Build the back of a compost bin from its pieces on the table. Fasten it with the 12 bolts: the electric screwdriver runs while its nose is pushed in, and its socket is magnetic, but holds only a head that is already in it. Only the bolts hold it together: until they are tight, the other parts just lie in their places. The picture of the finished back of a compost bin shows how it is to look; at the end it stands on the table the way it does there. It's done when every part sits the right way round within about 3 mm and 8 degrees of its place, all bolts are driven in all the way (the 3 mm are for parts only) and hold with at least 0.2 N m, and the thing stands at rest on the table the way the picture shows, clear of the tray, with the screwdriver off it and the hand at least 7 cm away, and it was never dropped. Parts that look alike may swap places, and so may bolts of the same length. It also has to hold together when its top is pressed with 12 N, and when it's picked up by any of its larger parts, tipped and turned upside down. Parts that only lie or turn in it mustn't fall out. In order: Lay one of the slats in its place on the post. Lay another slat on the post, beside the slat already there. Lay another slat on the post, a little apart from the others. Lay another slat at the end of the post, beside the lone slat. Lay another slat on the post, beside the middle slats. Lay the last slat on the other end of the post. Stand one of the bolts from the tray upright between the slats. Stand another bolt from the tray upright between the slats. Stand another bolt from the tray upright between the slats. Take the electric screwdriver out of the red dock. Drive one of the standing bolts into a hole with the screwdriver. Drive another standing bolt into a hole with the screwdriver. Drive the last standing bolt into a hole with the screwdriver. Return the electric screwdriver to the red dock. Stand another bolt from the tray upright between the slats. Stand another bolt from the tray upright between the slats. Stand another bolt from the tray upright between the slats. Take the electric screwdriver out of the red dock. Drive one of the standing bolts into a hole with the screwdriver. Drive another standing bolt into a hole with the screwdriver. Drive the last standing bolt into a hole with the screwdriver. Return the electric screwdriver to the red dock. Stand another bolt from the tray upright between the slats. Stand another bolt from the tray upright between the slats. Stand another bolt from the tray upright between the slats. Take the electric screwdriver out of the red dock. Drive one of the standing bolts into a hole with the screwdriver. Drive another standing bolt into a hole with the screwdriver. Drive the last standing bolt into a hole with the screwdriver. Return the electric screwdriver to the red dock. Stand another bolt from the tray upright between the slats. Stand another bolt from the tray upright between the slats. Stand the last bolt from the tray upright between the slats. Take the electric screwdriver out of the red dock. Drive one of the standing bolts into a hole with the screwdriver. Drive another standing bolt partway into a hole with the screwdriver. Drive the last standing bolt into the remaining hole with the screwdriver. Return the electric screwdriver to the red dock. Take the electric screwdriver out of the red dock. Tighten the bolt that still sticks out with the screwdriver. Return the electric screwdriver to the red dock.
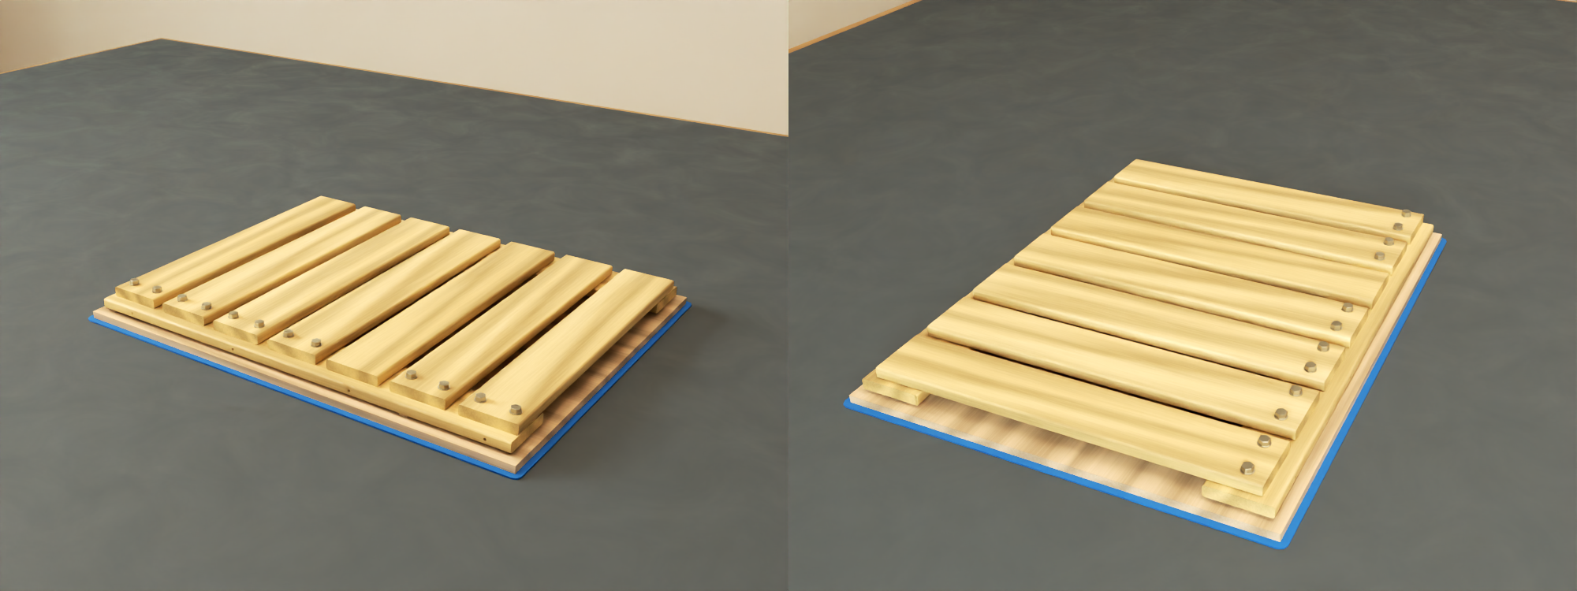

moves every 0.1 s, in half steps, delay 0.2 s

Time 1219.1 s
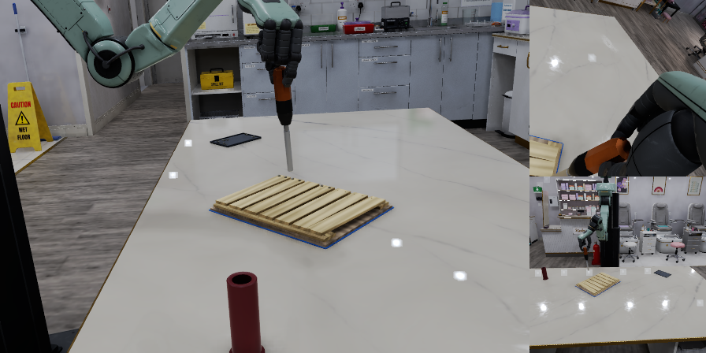C519 R504534495496600499544501410011t520536648i521578650m509554576r487551568e419527531

R486486405496508501500
R485486408497506502500
R484486409497506502500
R484486409497506502500
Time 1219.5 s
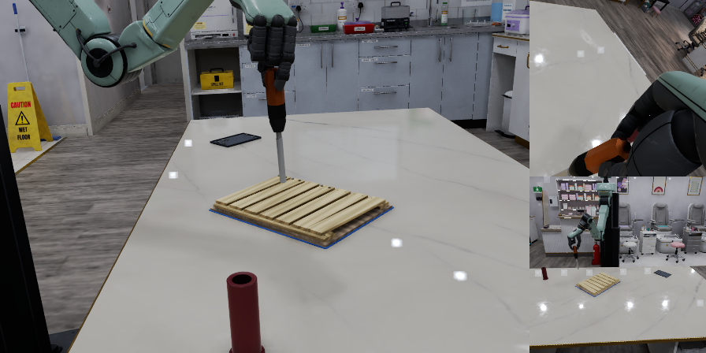C519 R500532474494600497540500408011t520536648i521578650m509554576r487551568e420525521

R483488408495506504500
R483486405496506501500
R485486404496506501500
R486488402497506502500
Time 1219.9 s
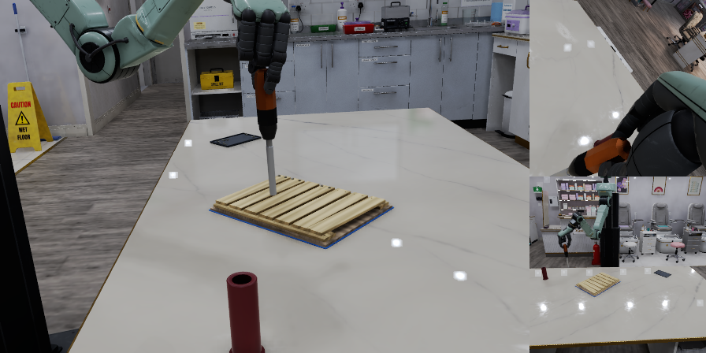C519 R496529453492600496535499406011t520536648i521578650m509554576r487551568e421521511

R483488402497508502500
R483488405496506501500
R484490407496506501500
R484492409
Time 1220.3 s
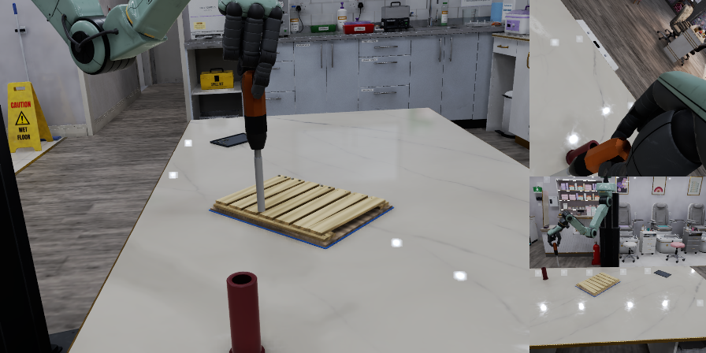C519 R493527431489599494531498405011t520536648i521578650m509554576r487551568e422515500

R483496412496504501500
R486502415
R489504423
R494502442499500498500
